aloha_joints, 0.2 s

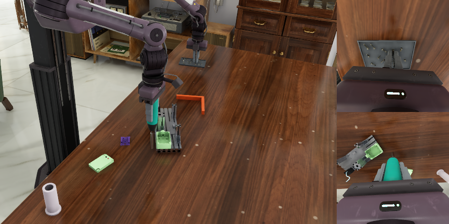R joints 107 47 -124 89 -68 11 -48, 524 -299 211, 0 -1 -100, -1 -100 1, 36. L joints 68 62 -117 48 -47 20 2, 418 607 16, 0 0 -100, 100 9 0, 4. Torso joints 800. Base. Camera 901 -1229 873, -27 79 -54, 93 35 4
[1.193, 1.078, -2.041, 0.834, -0.812, 0.353, 0.034, 0.04, 1.863, 0.820, -2.160, 1.562, -1.194, 0.195, -0.844, 0.33, 0.800, 0.000, 0.000, 0.000]

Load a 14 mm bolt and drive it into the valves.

[1.193, 1.078, -2.040, 0.834, -0.812, 0.353, 0.034, 0.07, 1.865, 0.822, -2.159, 1.564, -1.195, 0.195, -0.844, 0.24, 0.800, 0.000, 0.000, 0.000]
